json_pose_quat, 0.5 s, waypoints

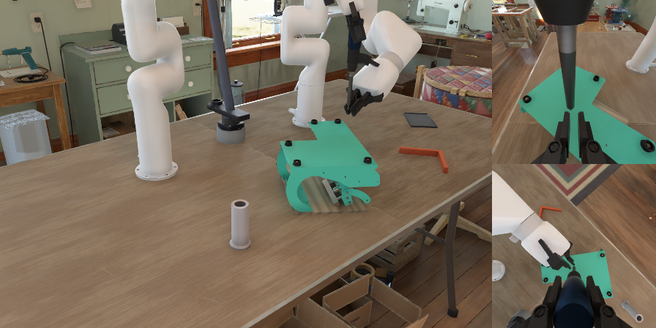R 458 37 426, 24 26 -93, 73 -69 0, 34. L 454 68 224, 0 -84 -54, -100 0 0, 11. Camera 1173 -912 616, -69 58 -43, 64 77 0
{"right": {"position": [0.458, 0.037, 0.426], "rotation": [0.071, -0.903, -0.389, -0.166], "gripper": 0.034}, "left": {"position": [0.454, 0.068, 0.224], "rotation": [0.338, 0.622, -0.620, 0.338], "gripper": 0.011}}

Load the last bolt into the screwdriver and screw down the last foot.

{"right": {"position": [0.450, 0.019, 0.432], "gripper": 0.020}, "left": {"position": [0.450, 0.132, 0.234], "rotation": [0.321, 0.630, -0.629, 0.323], "gripper": 0.036}}
